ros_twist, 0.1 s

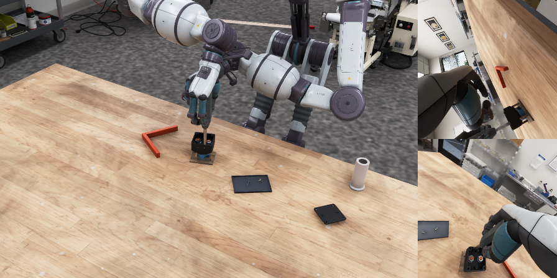R 701 25 931, -1 1 -100, 100 0 -1, 24, tips 16 33 153, 35 77 154, 9 77 154. L 557 -86 879, 83 48 -28, -48 88 6, 1, tips 24 -42 134, 27 -74 135, 8 -54 93. Base. Camera 1772 676 1699, -71 -42 -56, -52 85 3

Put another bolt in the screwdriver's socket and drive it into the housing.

right_twist: {linear: {x: 0.000, y: 0.000, z: 0.000}, angular: {x: 0.00, y: 0.00, z: 0.00}}
right_gripper: {position: 0.009}
right_thumb: {thumb_x: 0.000, thumb_y: 0.000, thumb_z: 0.000}
right_index: {index_x: 0.000, index_y: 0.000, index_z: 0.000}
right_middle: {middle_x: 0.000, middle_y: 0.000, middle_z: 0.000}
left_twist: {linear: {x: 0.000, y: 0.000, z: 0.000}, angular: {x: 0.00, y: 0.00, z: 0.00}}
left_gripper: {position: 0.001}
left_thumb: {thumb_x: 0.000, thumb_y: 0.000, thumb_z: 0.000}
left_index: {index_x: 0.000, index_y: 0.000, index_z: 0.000}
left_middle: {middle_x: 0.000, middle_y: 0.000, middle_z: 0.000}
cmd_vel: {linear: {x: 0.000, y: 0.000}, angular: {z: 0.00}}
